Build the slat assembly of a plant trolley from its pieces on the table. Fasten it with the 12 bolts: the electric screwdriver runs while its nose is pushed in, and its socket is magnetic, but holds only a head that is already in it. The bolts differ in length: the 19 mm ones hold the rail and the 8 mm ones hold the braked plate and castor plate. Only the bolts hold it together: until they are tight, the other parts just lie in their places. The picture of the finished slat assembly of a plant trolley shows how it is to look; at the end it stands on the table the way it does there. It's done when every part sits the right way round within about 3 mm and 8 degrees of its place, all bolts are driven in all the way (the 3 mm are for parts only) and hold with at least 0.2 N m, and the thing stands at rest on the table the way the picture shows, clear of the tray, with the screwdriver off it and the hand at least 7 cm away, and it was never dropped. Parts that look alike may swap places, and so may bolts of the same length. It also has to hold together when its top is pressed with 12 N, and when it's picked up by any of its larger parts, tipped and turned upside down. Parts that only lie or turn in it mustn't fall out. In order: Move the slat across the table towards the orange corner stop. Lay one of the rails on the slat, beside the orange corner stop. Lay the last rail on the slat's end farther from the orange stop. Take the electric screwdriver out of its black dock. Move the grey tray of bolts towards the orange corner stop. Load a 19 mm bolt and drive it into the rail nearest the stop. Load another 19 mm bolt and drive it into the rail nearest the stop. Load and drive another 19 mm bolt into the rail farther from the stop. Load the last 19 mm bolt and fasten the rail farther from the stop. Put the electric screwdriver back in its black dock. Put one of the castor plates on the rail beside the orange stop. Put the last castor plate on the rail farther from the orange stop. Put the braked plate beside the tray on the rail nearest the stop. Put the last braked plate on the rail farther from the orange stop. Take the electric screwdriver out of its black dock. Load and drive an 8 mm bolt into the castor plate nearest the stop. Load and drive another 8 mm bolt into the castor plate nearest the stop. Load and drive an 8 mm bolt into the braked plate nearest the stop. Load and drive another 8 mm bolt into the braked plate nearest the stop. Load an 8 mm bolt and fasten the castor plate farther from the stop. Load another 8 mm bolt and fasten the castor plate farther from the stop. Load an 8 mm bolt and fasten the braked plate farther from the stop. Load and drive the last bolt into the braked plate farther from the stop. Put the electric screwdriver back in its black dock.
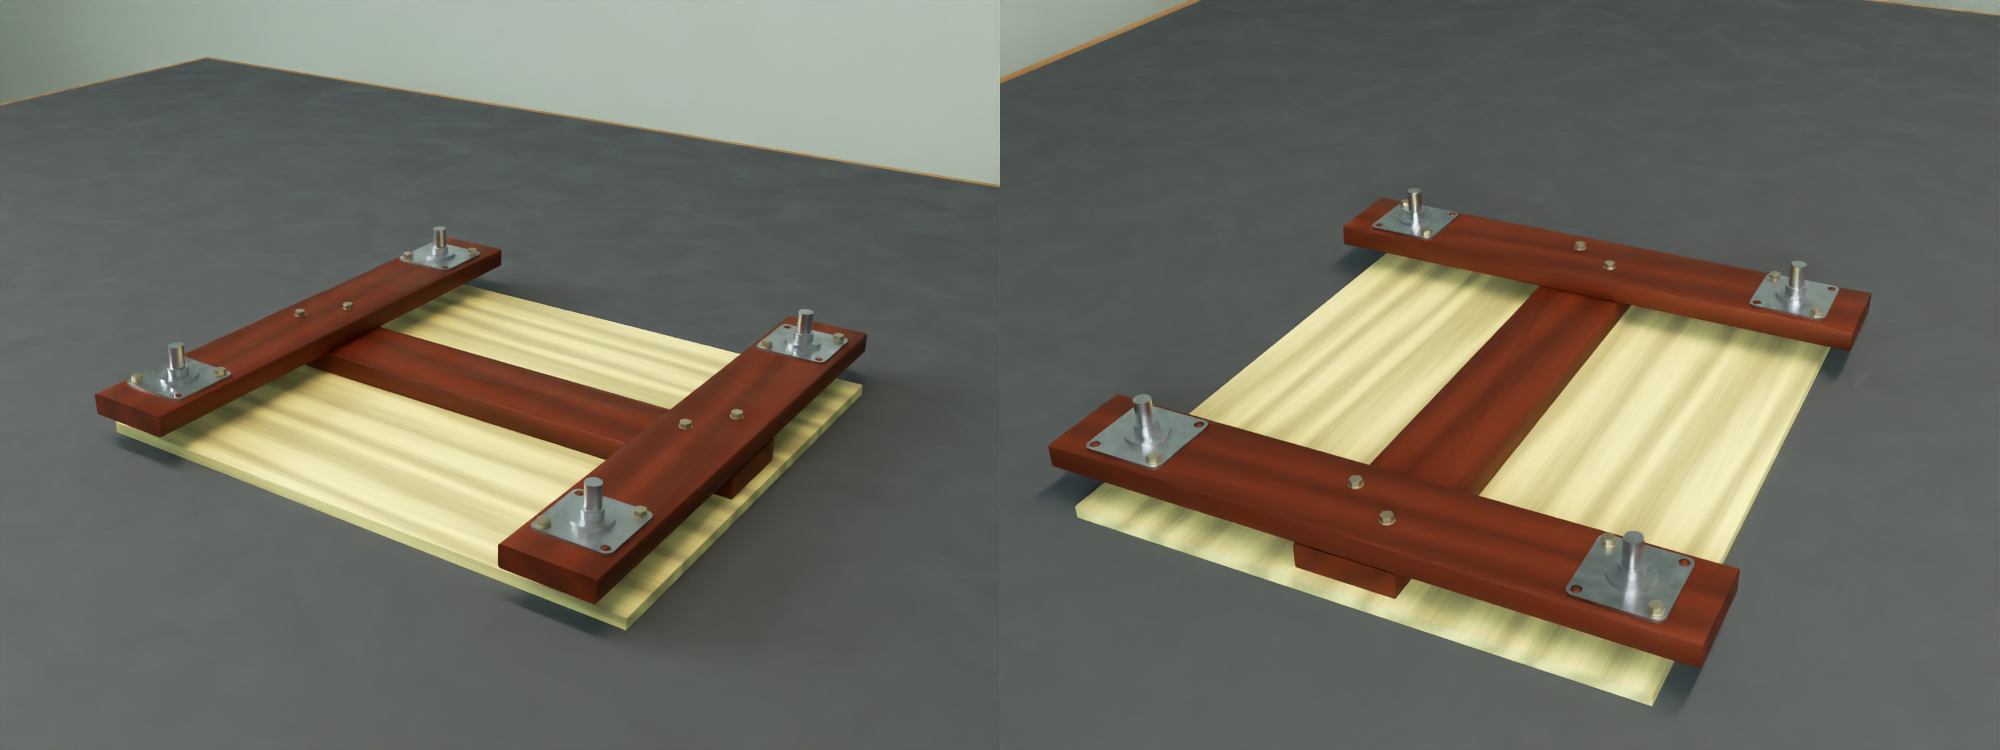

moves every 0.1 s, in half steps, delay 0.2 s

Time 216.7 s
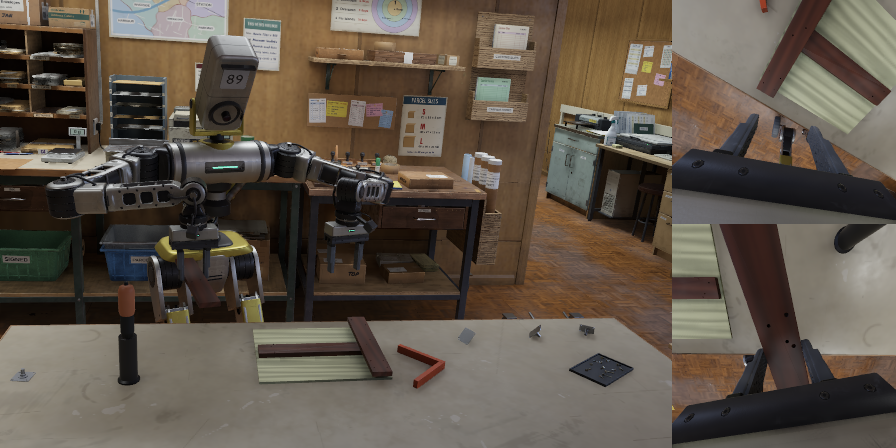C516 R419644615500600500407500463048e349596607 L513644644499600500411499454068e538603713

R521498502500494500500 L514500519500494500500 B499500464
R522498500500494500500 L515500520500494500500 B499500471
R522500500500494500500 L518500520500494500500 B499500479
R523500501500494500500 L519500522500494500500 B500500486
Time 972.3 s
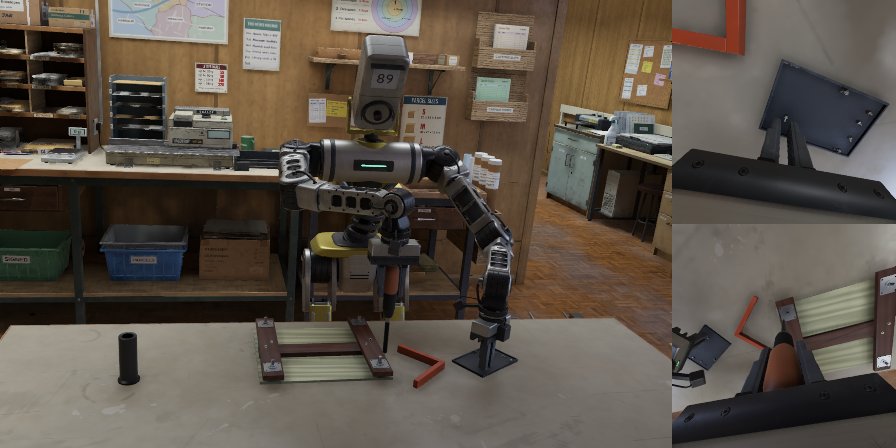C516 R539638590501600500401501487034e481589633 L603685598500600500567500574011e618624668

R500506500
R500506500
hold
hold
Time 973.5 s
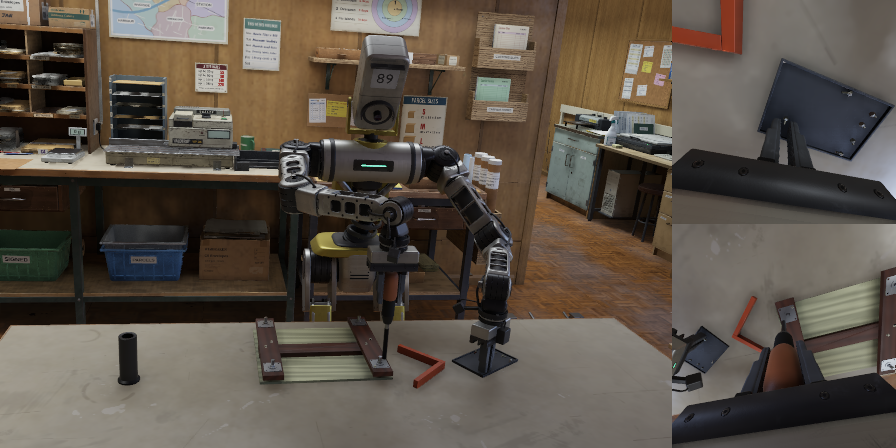C516 R539642590501600500401501487034e481591633 L603686598500600500567500574011e617624668

hold
hold
hold
hold
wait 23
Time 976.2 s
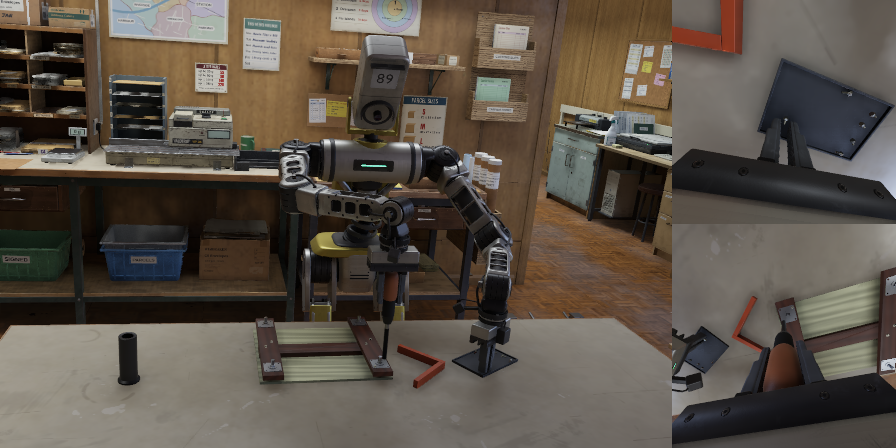C516 R539642590501600500401501487034e481591633 L603686598500600500567500574011e617624668

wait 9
L502504501500500500489
R500502500
R501504498
R501508498 L499498502
R501512498 L499490504e501504506
R500512500 L495476514499496502500
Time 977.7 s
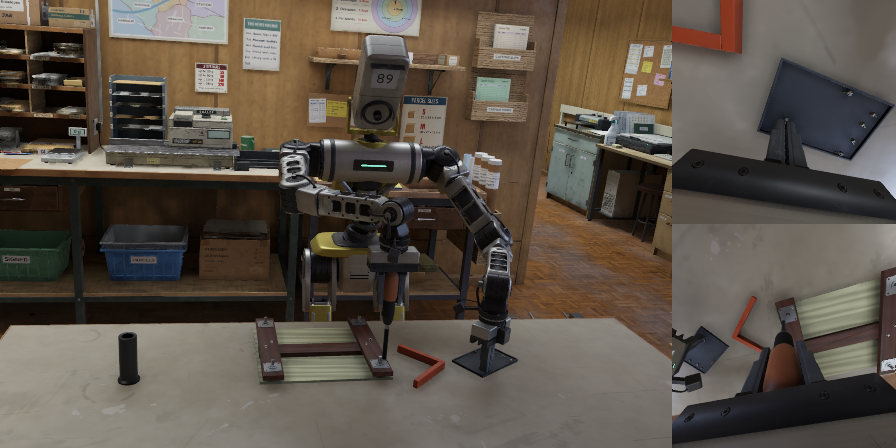C516 R539642590501600501401501487034e482591633 L603686598500600500567500574002e618624668

L490466529499488504500
L481462552499480509500
L475464572499474512500
L470468586500470514500e540530569
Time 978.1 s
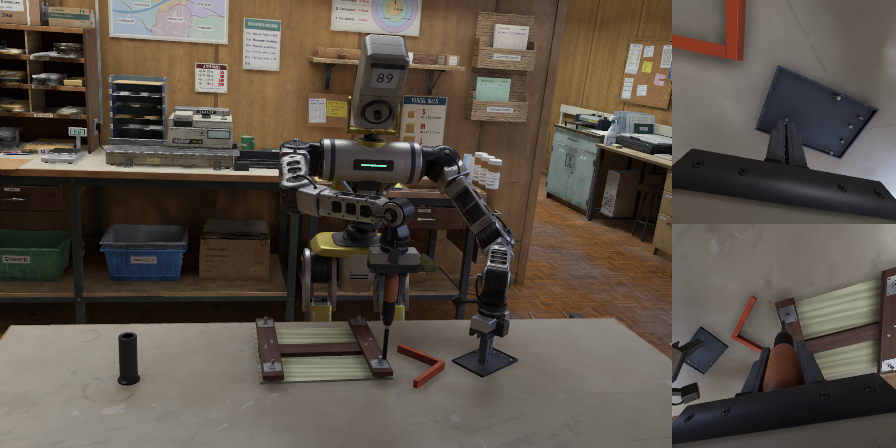C516 R539643590501600501401501487034e482591633 L602682601498600499564502577002e621625671

L467470591501466516500
R499508502 L466472593501464516500
L462472591500464514500
R498510499 L454472585499462516500e512524571
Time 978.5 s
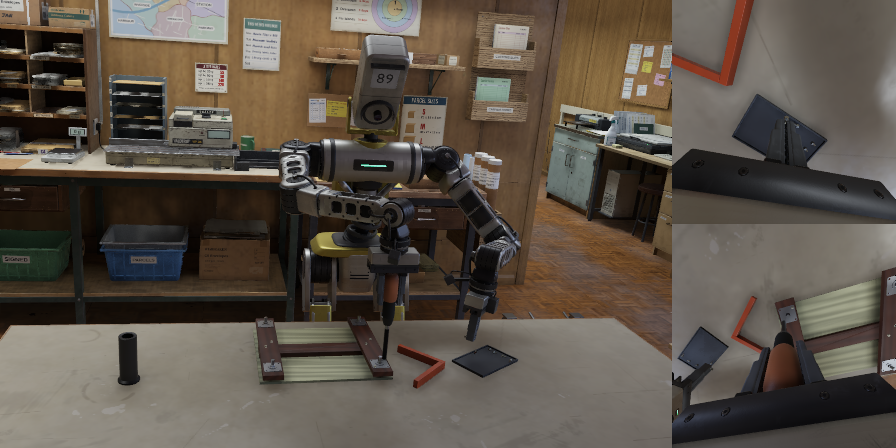C516 R539643590500600501401501487034e482592633 L596674618489599496545508589002e630631686

L444472578499456519500
L434472569499448523500
L426472559499442526500
L418478546498438528500e460544548
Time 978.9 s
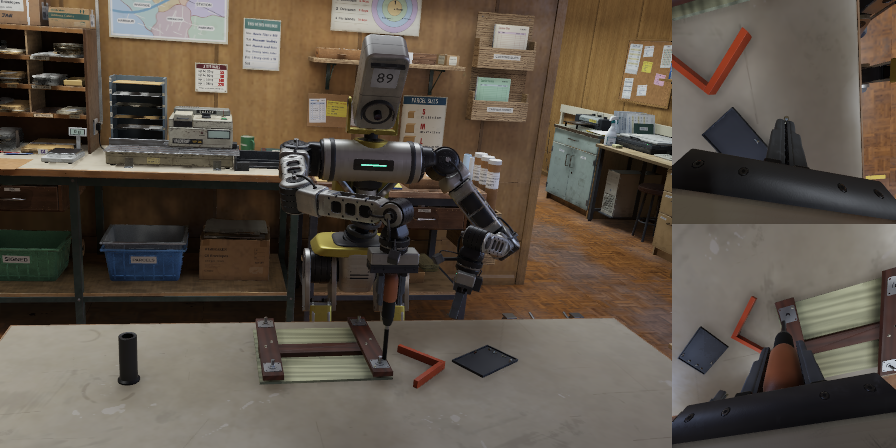C516 R539643590501600501401501487034e481592633 L586668637480597490517513598002e633636701

L413484532498434528500
L406490513497432529500
L404494492497432529500e405550525
L407502473496438527500
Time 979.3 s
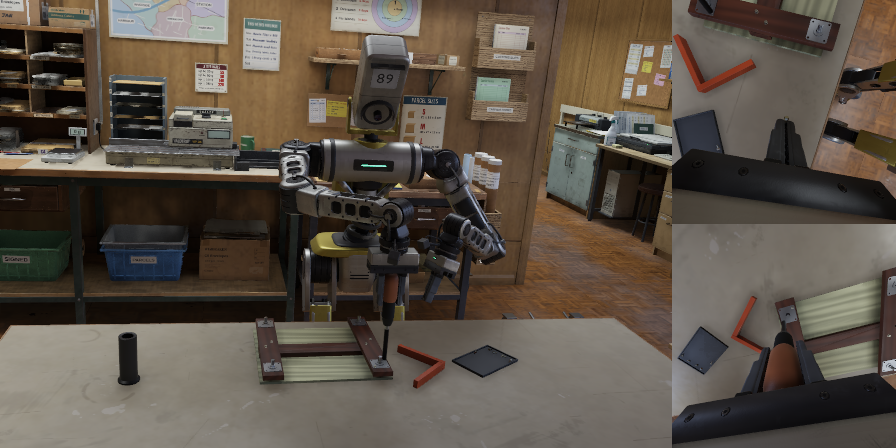C516 R539643590501600500401501487034e481592633 L569663647468592477469513594002e626645712

R498510499 L413508460497446522500e422528490
L421516449499460516500e447512464
L425520439499474512500e481494432
L429522430498486506500e491484414
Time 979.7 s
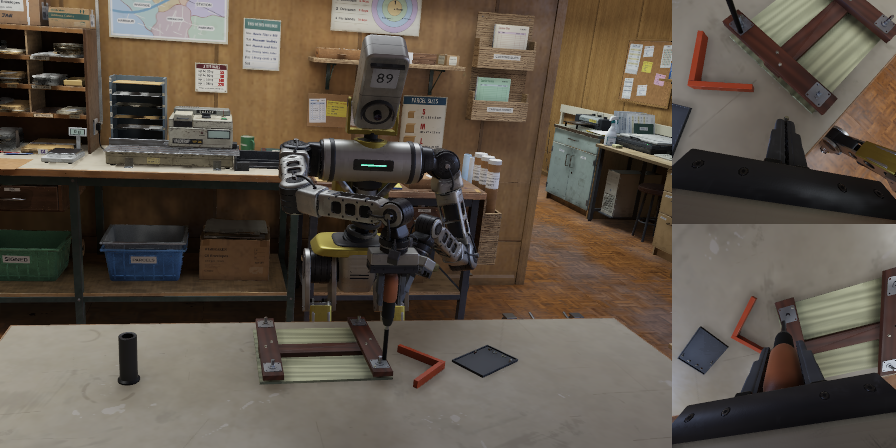C516 R539643590501600500401501487034e481592633 L549663643466585459429505570002e607653714

L436526423498492503500e481482414
L437528418501496503500e465482423
R499510497 L439528419501496503500e458480430
L445528428
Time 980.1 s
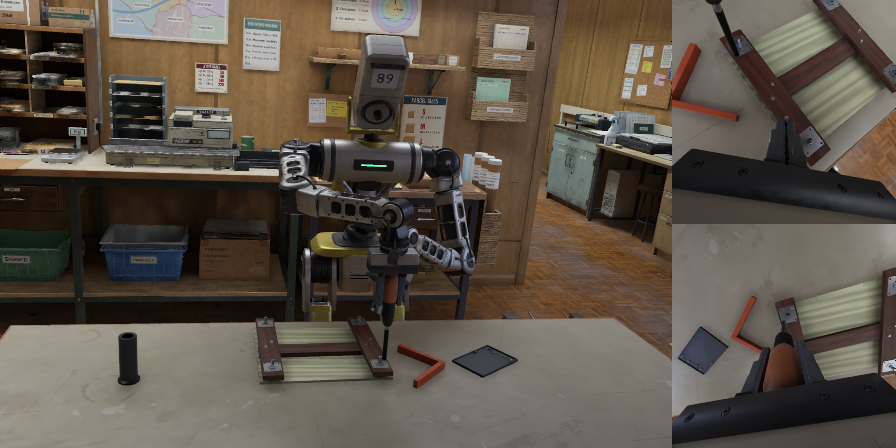C516 R539643590501600501401501487034e481592633 L534668629467582454420501559002e601651698

R498510499 L454530440499498502500e466482455
L469532457
L483534472500498500500
R498510499499500502500 L495530487e497496493
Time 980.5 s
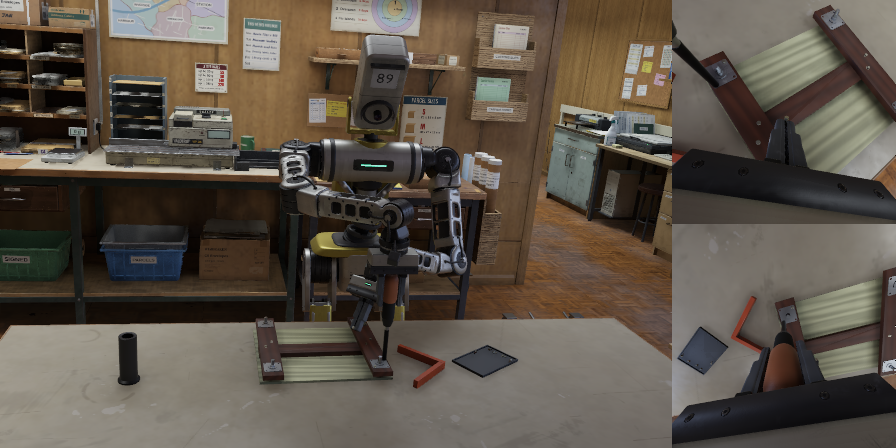C516 R539643590501600501401501487034e482592633 L521674614467582453418500557002e592648685

L502524494
L502516497e511496495
L501512498
L501508498e512492489
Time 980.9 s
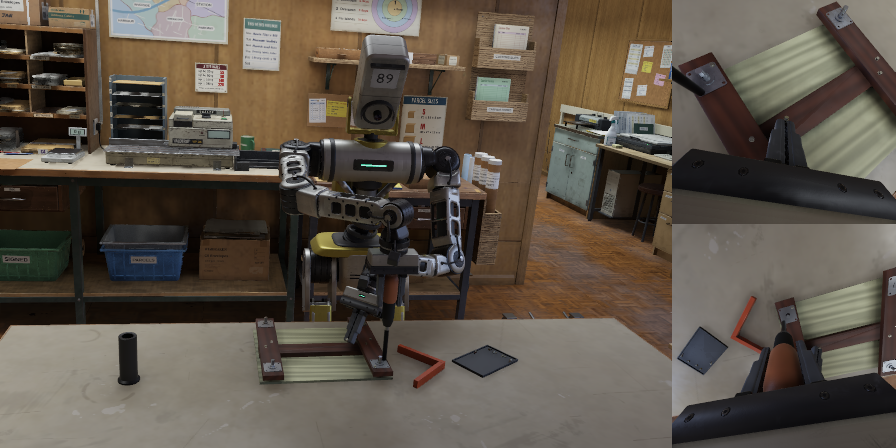C516 R539643590501600501401501487034e482592633 L519679610467582453417500557002e590646683

L501506498
R500510500
hold
hold
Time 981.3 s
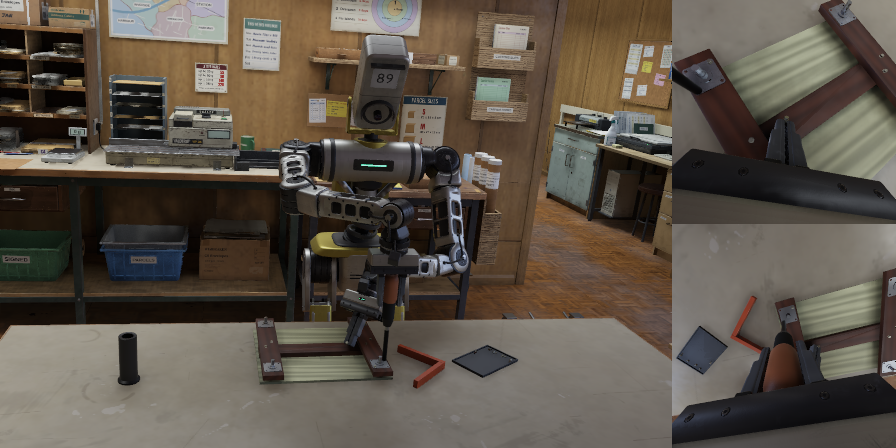C516 R539643590501600500401501486034e482592633 L519681610467582453418500557002e592645682

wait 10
R498510499
R498512499
hold
R498512499
hold
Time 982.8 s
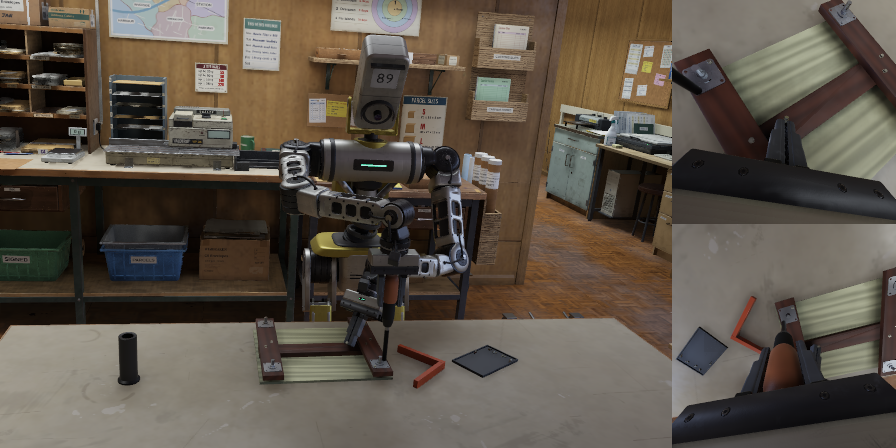C516 R539644590500600500401500487034e482592633 L519681610467582453418500557002e592645681

R498512499
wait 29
R498510499
R498508499
R498502499
R498492499
R498480499 Le506496495
R498464506499500497500 L501500498
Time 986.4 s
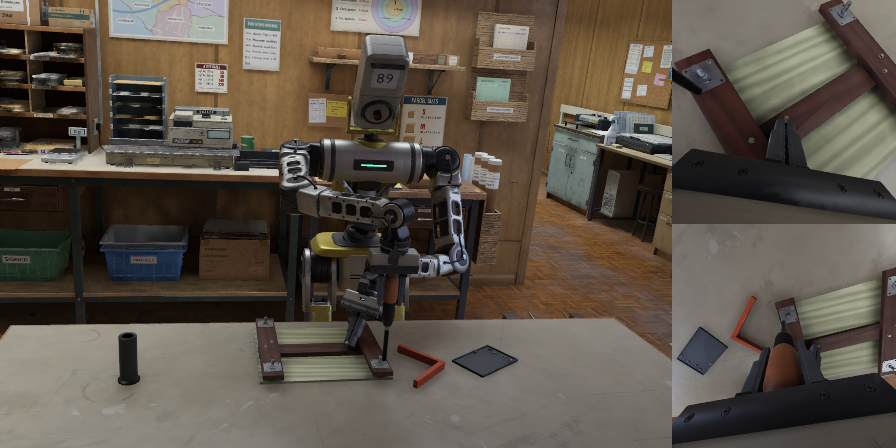C516 R539643590500600500401500487034e482592633 L519681610467582453418500557002e592645681

R497448515500500493500 L502494501e512490486
R495444528503500485500 L498480506500502500500
R492444543504500476500e432492500 L494466513500504500500e512488486
R492446562503500468500 L487458530500506500500
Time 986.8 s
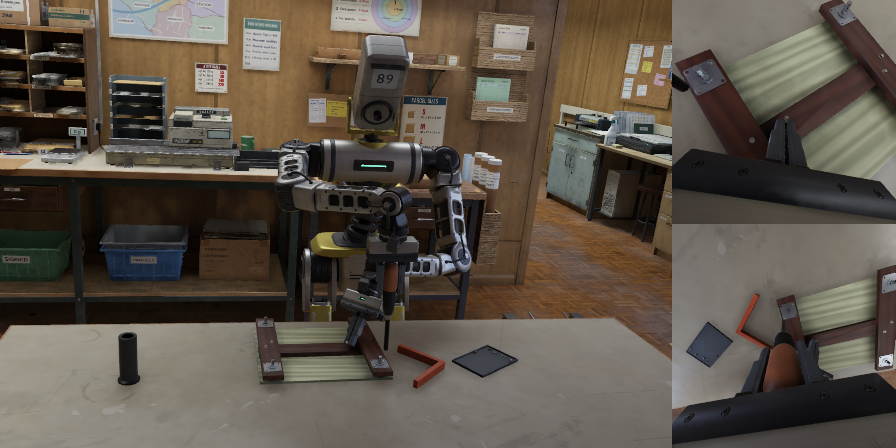C516 R539635592504600500401504487034e479590632 L519680610468582453418500557002e594644680

R490452575504500462500 L484458552499510502500
R489466584506498456500 L482462572499514502500
R485482589506498456500 L479464587499518502500
R482496594505500460500 L473464593499520502500
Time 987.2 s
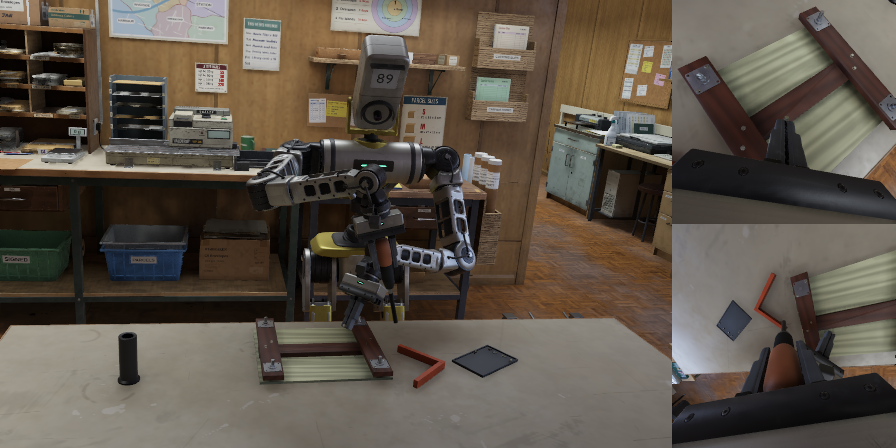C516 R537625605529596502405529487034e462591634 L517671618464581454421500561002e596643679

R483506592505500467500 L471466596501520503500
R484516584504500476500e434530544 L475470594499522504500
R488520567503500485500 L480472593498526503500
R491518545 L488466591498532503500
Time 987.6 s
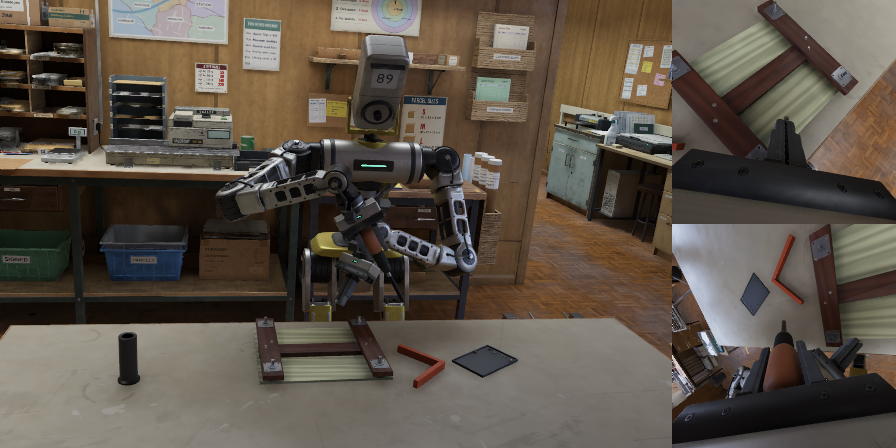C516 R533624625553584505416553488034e442601643 L511664638456580459431499572002e598645683

R493512524 L504464587499538504500
R496506509 L527472577498544506500
R499502504 L549480555497548508500
R500500500501500498500 L568490527495548507500
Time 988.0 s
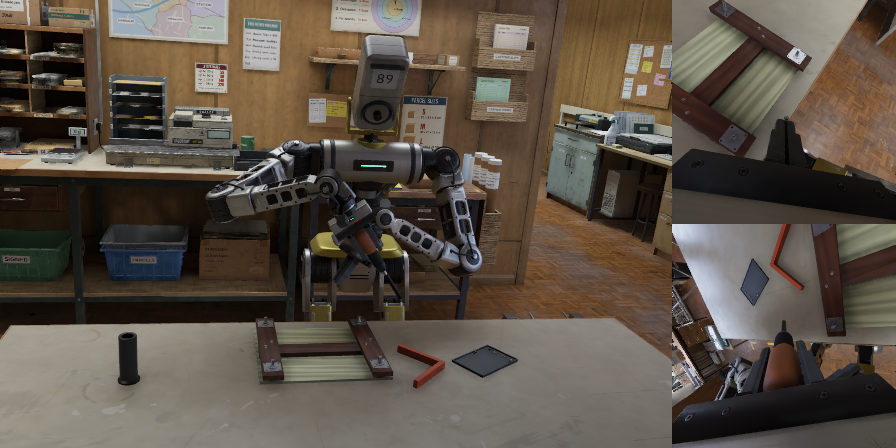C516 R531628633557582506419557489034e434604648 L511657657445578470451499587002e603646685

L580498499497542505500e606450522
L583508474499532504500
L583516457499522504500
L579520445499512502500
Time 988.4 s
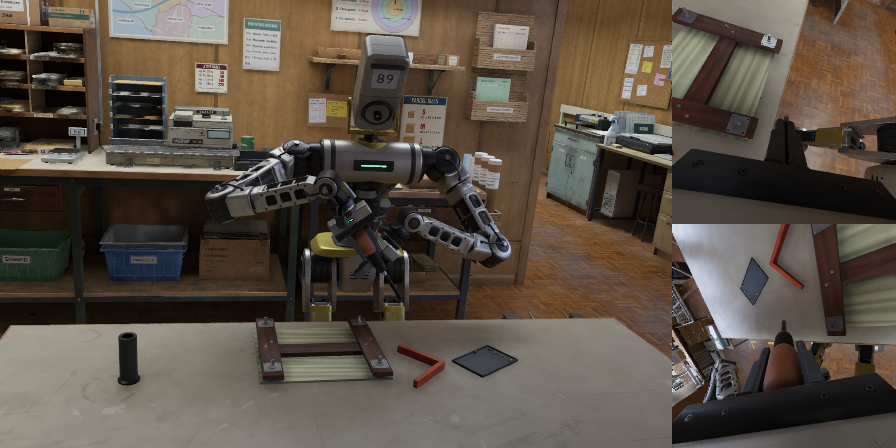C516 R531628633557582506419558489034e434604649 L526655662435575488481499598002e624638689

L578520439
L576522435500502500500
L572524438500502500500
L562518445
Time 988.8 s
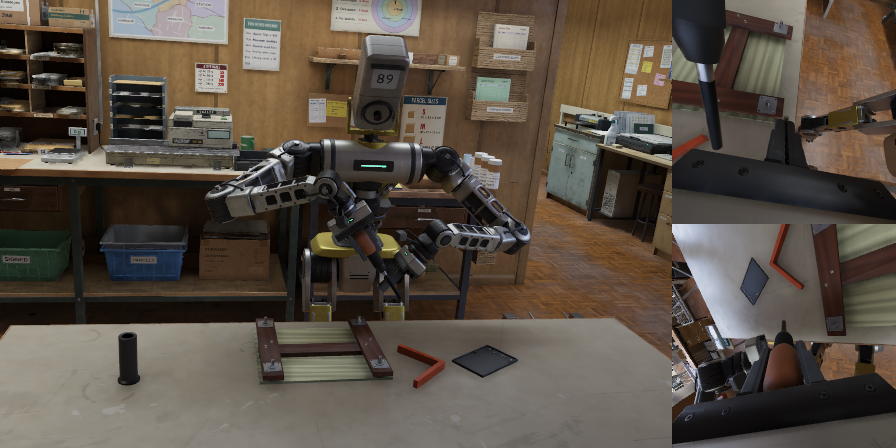C516 R531628633557582506419558489034e434604649 L542659650433574493489500599002e638628693

L550512454498502499500
L533508469
L520506482
hold
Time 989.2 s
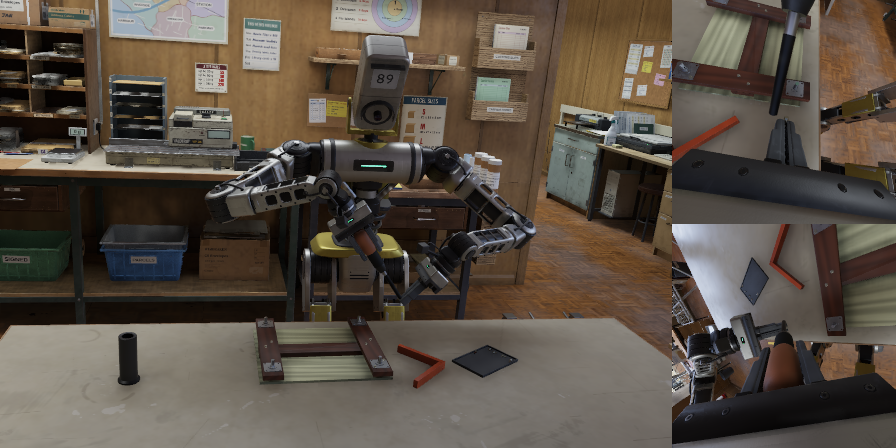C516 R531628633557582506419558489034e434604649 L555663639433574494490500600002e642624694

L503500499
hold
hold
hold
L500500500
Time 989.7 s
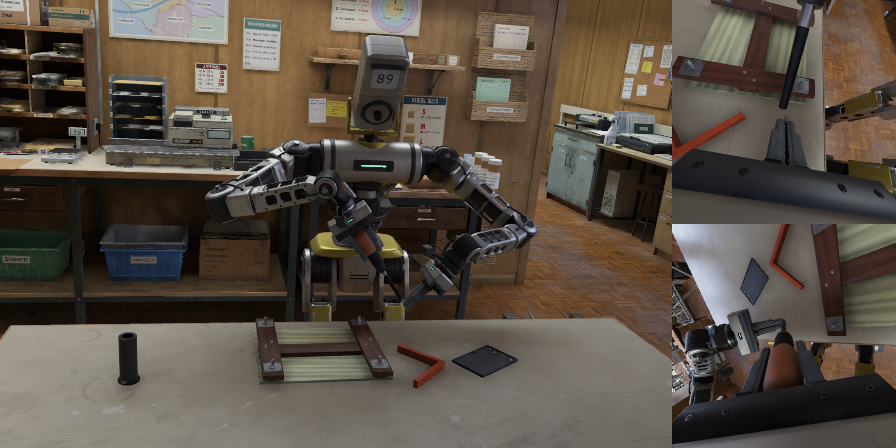C516 R531628633557582506419558489034e434604649 L556663637433574494490500600002e642623694

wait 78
R502500504
R504506508
R508510510
R509510508
R508510506 L500498500
R508510503
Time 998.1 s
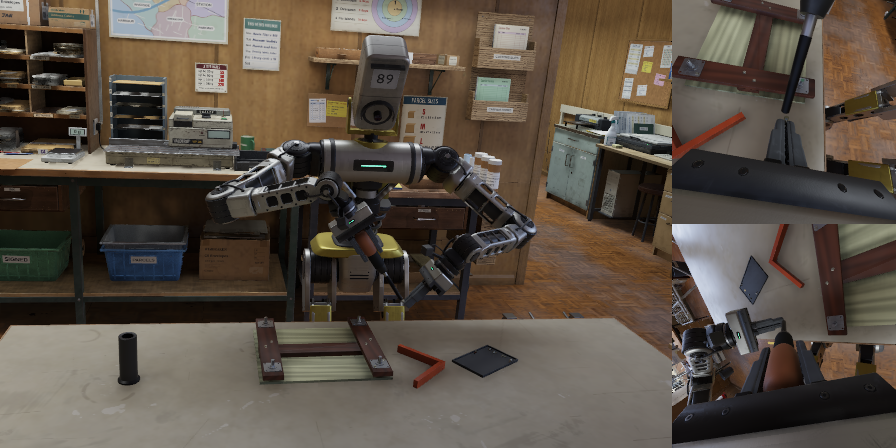C516 R532629634557582506419558489034e434605649 L556663637433574494490500600002e642623694

R509510501 L498498499499500502500
R509514501
R509514501 L496494499
R509512501
